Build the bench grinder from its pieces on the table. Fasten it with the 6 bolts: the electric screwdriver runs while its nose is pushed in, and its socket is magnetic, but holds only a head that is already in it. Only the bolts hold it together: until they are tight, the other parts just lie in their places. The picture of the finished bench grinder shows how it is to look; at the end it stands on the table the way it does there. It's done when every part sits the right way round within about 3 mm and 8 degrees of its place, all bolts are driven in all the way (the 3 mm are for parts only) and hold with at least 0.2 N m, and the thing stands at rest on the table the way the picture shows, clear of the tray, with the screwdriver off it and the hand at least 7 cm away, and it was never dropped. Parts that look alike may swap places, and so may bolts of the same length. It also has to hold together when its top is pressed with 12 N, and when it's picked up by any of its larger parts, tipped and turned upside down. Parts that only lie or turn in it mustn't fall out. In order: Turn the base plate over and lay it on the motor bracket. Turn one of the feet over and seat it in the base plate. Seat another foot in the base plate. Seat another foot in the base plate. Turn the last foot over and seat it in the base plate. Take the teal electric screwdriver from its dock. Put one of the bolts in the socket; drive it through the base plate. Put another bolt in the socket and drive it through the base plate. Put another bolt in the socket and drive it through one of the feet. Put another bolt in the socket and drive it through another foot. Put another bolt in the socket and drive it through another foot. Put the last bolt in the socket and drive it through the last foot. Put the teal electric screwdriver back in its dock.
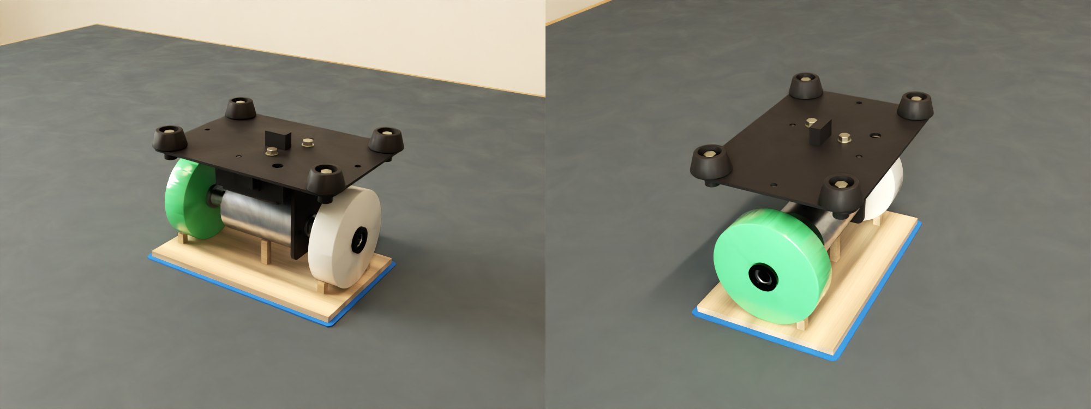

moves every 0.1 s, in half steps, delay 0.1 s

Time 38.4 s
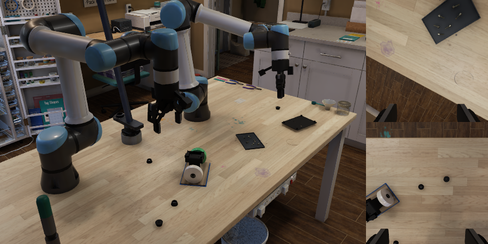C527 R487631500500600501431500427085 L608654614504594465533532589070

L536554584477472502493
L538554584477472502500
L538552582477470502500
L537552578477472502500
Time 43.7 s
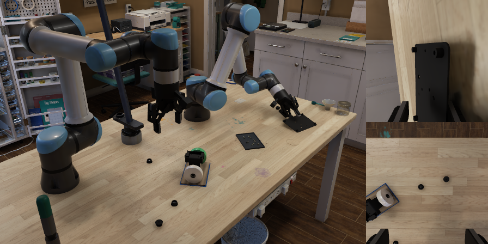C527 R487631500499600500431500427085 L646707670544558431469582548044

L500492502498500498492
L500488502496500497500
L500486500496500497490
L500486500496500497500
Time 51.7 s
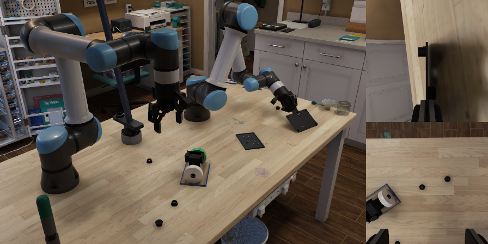C527 R488631501500600501430501429084 L646699669546553429472585545001

R533510555503522482494 L483426481507498507500
R541512566504528478500 L465432459513496517500
R546514573504530476500 L447452442518492524500
R546514573504530476500 L439466432522492526500
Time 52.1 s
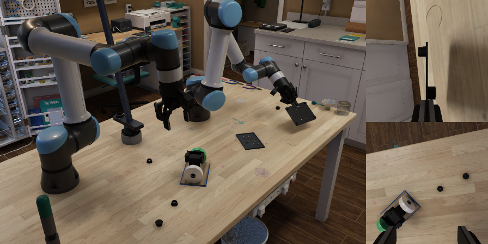C527 R495634513513599501419511443071 L641686663543562434463578550001

R544514573506530477488 L435472430524492527500
R544514571506530477500 L437474430524492527500
R546514573505532474500 L437474430523492529500
R546514575505532474500 L437474430521492528500
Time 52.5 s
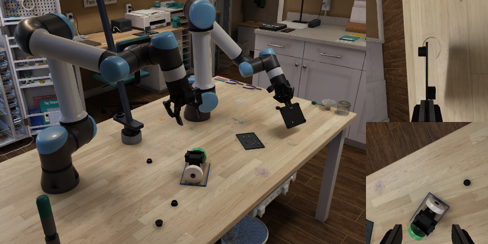C527 R505637529528596500411526463059 L628681648533580450445560559001

R544512573505530474488 L435472432521492528500
R542512570504530476500 L437474432521494528500
R544512571505530474495 L439472432522494526500
R544514571505530474500 L439474434522492526500
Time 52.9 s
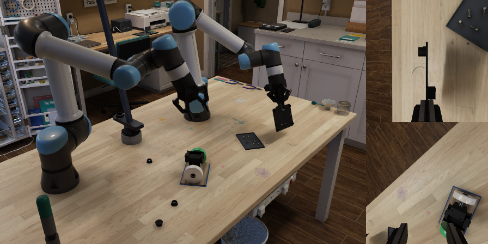C527 R514640544543590494411542484041 L614676633517593466431536563001

R546514573507532475494 L437474432521492528500
R544516571506530477500 L437476434521492528500
R544516571504530476495 L437474432521492528500
R544514571504530476500 L437472430521492528500
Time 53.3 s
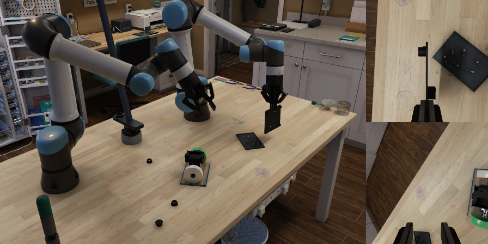C527 R524643559555582485418557506029 L600670618499599484422510562001

R545514569504530476500 L439474432521492530500
R546520559504528478500 L439476432521492530500
R547526547503522482495 L439476432521492530500
R538528525502514488500 L439476430523492530500
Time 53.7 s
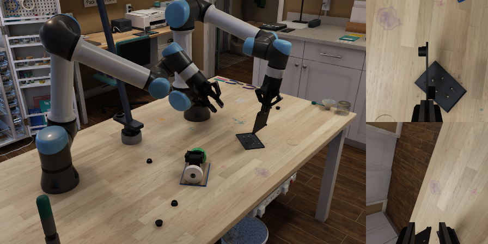C527 R534647573563573474431568525024 L586665603480598500419484557001

R528524505 L438474428523492530500
R515514495 L437476430523492530500
L437476430521490532500
R500502500 L440478428521490532500
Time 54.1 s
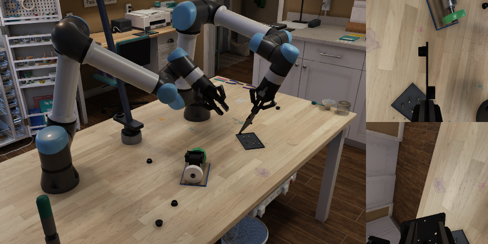C527 R539651575564571472435570528025 L572659588460590515422458547001

L442478429523490530500
R500500500 L443478433521492528500
L448480440517492527500
L461484455514492523500
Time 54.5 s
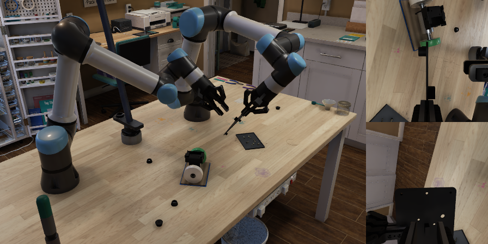C527 R539651575564571472435570528025 L559654574443578526430437534001

L477492470509494516500
L491496484505498509500
hold
hold
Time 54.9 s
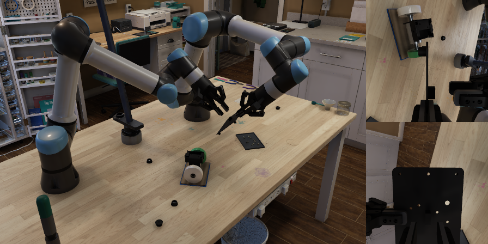C527 R539651575564571472435570528025 L555652568435571529435429528001

L502500498
hold
hold
hold
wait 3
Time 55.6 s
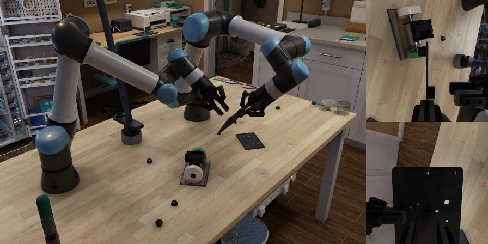C527 R539651575565571472435570528025 L555652568435571529435429528001

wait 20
R505506497
R513514494
R520522491500500498500
R522526490
R520524491
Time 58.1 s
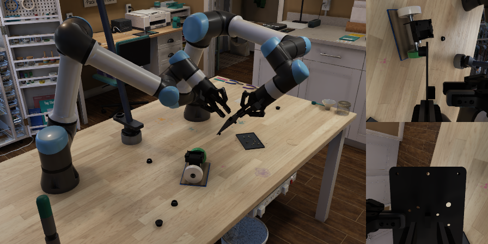C527 R541653573565571472435571528025 L555652568435571529435429528001

R515516495
R509510497
R502504498
hold
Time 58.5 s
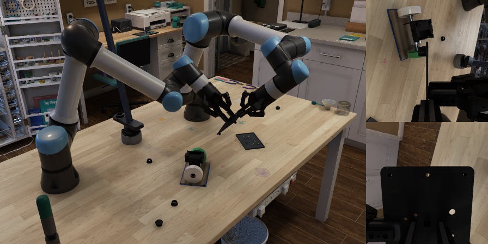C527 R545657572565571472435571528025 L555652568435571529435429528001

R500500500498500500475
R500500500
R500500500500500500500
hold
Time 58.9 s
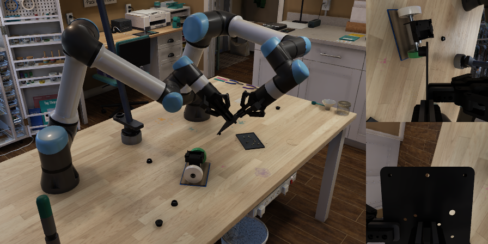C527 R545657572565570471435571528007 L555652568435571528435429528001

hold
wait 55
L498500500500500502514
L498500500500500502510
L500500500500500500500
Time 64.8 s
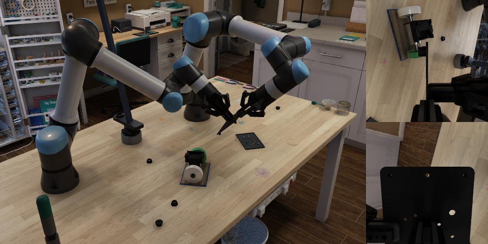C527 R545658572565570472435571528007 L555652568435570528435429528016

hold
R498500502 L502498500
R487508504 L511490496
R477518504502498502500 L523478494
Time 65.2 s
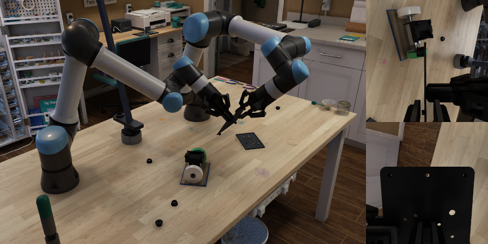C527 R544658572565571472435571528007 L555652568435570528435429528016

R466522496504496513500 L542472503498502498500
R458522486506494523500 L555476524494508497500
R455522478509492528500 L555498554491512494500
R454520474509490532500 L548522582489516492500
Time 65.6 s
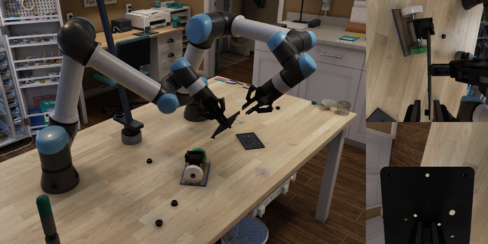C527 R538662571560576475429564528007 L563647570437572529435430531016

R454518474508490534500 L542534593489518492500
R454518474510490534500 L542536595490518490500
R454518472510492534500 L542536593488518490500
R454516472508492534500 L543536591488518490507
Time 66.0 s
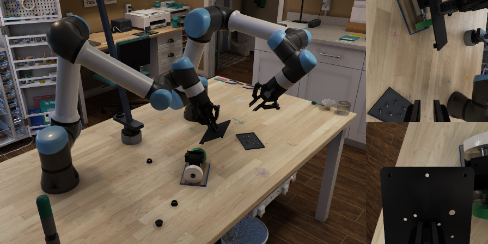C527 R528667566541590485414544526007 L573653588444577530436437544016

R454518472508490534500 L547534592490518488500
R454520472511490532500 L547534592490520488500
R456520472511492532500 L547534592488520488500
R458522474509492532500 L544534593488518490500
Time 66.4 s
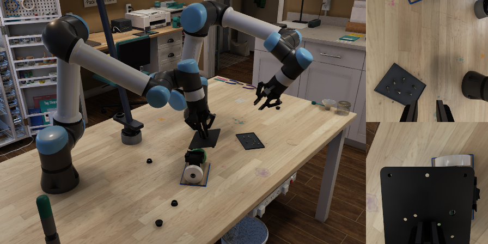C527 R516672559516599495404517521007 L584661611454584529440447559023

R465538478506492525500 L544534593488518490500
R476550484505494517500 L544536593490518488500
R489548492502498511500 L545536591490518488500
R498532498 L545536591488520488506
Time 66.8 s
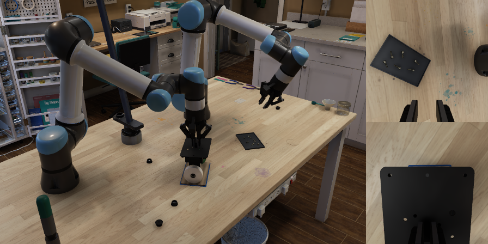C527 R510680555501600500401501517007 L592668628462589527444455569023

R500514500 L545534591488520488500
L545534591490518490500
L545536591490518490500
L545536591490518488500
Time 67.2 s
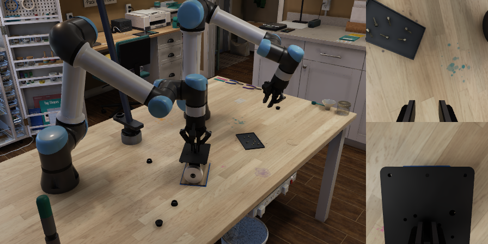C527 R510684554499600500401499517007 L602675648472593523451465580029

L544534593490518488500
L542536593490518490500
L543534591488518490500
L543534591488518488507
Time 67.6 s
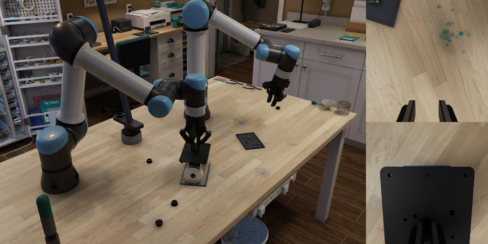C527 R510684554500600500401500517007 L611683668481596518460476588029

L545536591490518488500
L545538589490518490500
L545536589490518490500
L545534591490518488500
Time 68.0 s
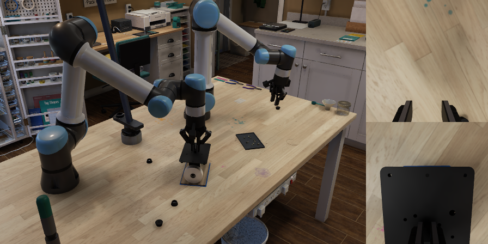C527 R510684554500600500401500517007 L621691688489599510471487595036

L543534589490518490500
L542538585490518490500
L536544573492514490500
L528548558493510493504
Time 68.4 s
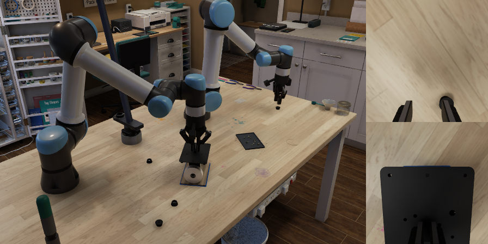C527 R510684554500600500401500517007 L630698707497600503483496598036

L516542533497506495500
L506534511
L500518500
hold
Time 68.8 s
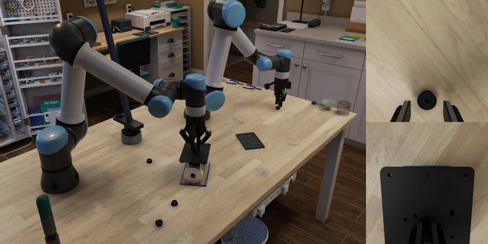C527 R510684555500600500401500517007 L634707715500600500488500599040

hold
L500500500
hold
hold
hold
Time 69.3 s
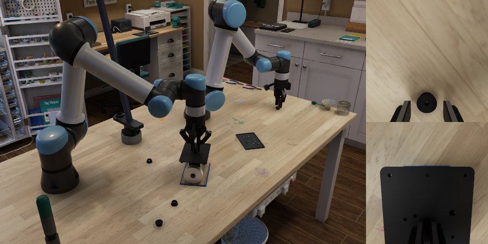C527 R510684554499600500401500517007 L634708715500600500488500599040

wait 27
R500500500 L500502500
R500504498 L498508500
R500506498 L498512500
R500506500 L500512500
R500504500 L500510500
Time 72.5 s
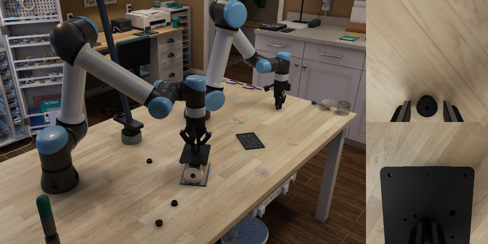C527 R510685554499600500401499517007 L634709715500600500488500599040

R500502500 L500508500
R500502500
hold
R500502500
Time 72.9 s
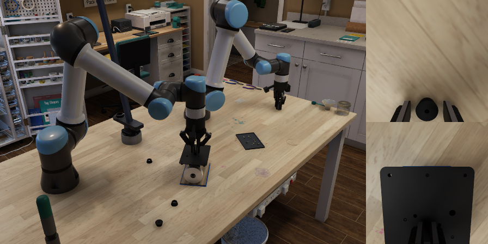C527 R510686554500600500401500517007 L634711715500600500488500599040

L500500500500500500460
hold
hold
hold
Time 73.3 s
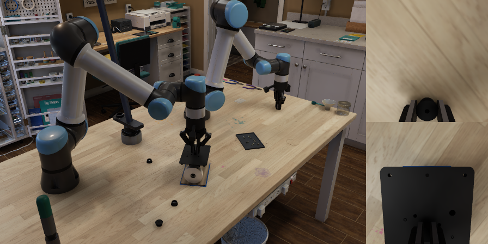C527 R510686554500600500401500517007 L634711715500600500488500599024

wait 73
R500502500500500500517
hold
hold
hold
R500494500 L500494500
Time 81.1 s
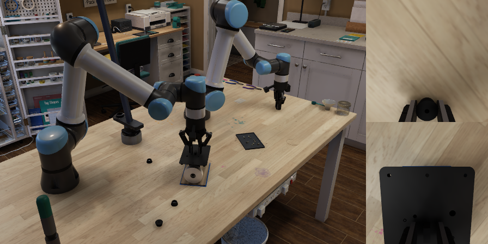C527 R510686554499600500401500517025 L634711715500600500488500599024

R500480500 L498480500
R502462500499498496500 L495462493
R504446501498496489500 L487442479499502506500
R508446503495494483500 L477438459496504513500
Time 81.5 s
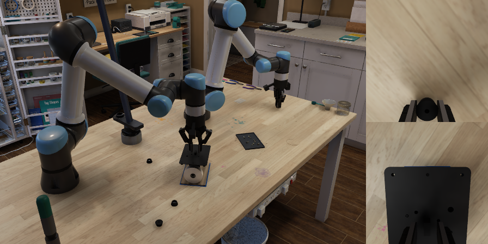C527 R510682554501600499401501516025 L633707714500600500488500599024

R511464506492492474500 L461452436494506521500
R511482508489490470500 L450468418493506525500
R511488508489490468500 L445476411491506527500
R513488508490490466500 L445476409491508529500
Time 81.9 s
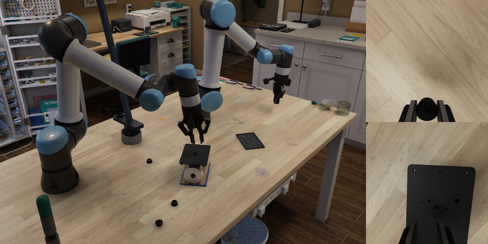C527 R512674555518598495402518510025 L626696702488599497492502600024

R513488508490490466500 L445476409491508529500
R513488508490488466500 L447476411491506529500
R513488508490488466500 L445476411491506529500
R513490508490490466507 L443476411491506529500
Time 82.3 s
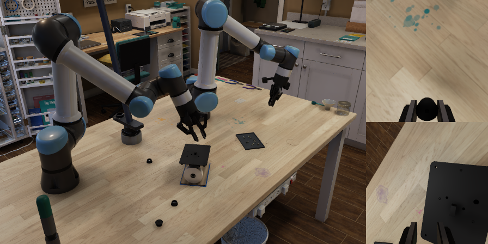C527 R515671557542590490410543500025 L614691683469595493496506600024

R513490508490490466500 L443476411489506528500
R511490508491490468500 L446478413489506528500
R511490508491490468500 L447476411491506529500
R513488508490488466500 L447476411491508529500
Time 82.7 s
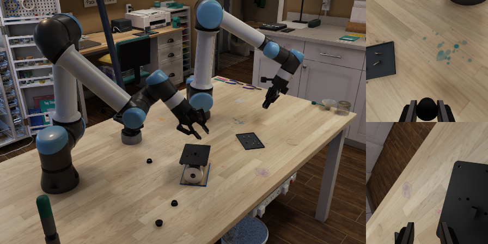C527 R517668559564576489423563490032 L602686663451586489499512599024

R515490509490488466500 L445476409491506529500
R513490508490490466500 L445478411491506529500
R513488508490490466500 L445478411491506529500
R513490508490488466500 L445478411491506529500
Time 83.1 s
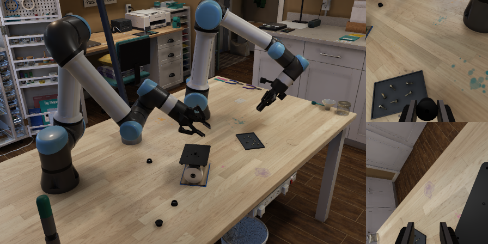C527 R520665561581557490442579479032 L591680644434574488502517598024

R513490508490488466500 L445476411491506529500
R513490508492490466500 L446476413491504529500
R513488508492490466500 L446476413491504529500
R513488508490488466500 L446476413489506528500
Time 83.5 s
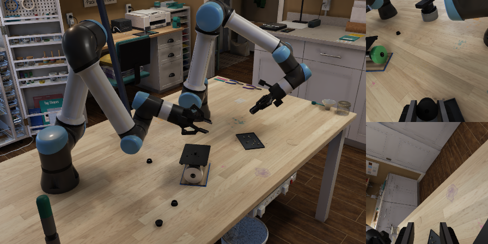C527 R522662563593535493465588470032 L579675625420559488503523597024

R513490508490488466500 L446478413491506529500
R517490509490490466500 L445478409490506531500
R525490508491490468500 L445478409490506531500
R532494506494492477509 L445478409491504529500
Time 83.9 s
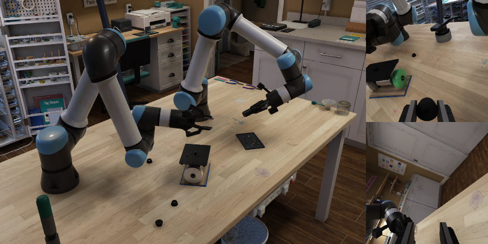C527 R525659565599511499489591461032 L567670606410542490503530595024

R534498502496496487500 L445478409493504529500
R530500501499498494500 L447476411493504529500
L448478414491504529500
L448478414491504529500
